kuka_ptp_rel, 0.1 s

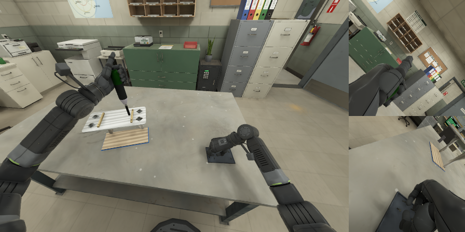R joints 36 25 -24 83 70 -91 -73, 477 -162 783, 7 1 -100, -11 99 1, 3, tips 17 34 106, 18 60 108, 7 43 74, -10 40 66, -21 40 59. L joints 37 58 -16 118 35 -28 121, 550 249 1212, 54 -84 8, -83 -55 -13, 0, tips 65 -95 80, 22 -42 77, 5 -39 77, -11 -36 75, -29 -44 76. Torso joints 277. Base. Head 7 38. Camera 105 13 1376, 75 10 -65, 13 -99 -1

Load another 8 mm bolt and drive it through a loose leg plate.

R: GRIP(2.8)
L: GRIP(0.5)
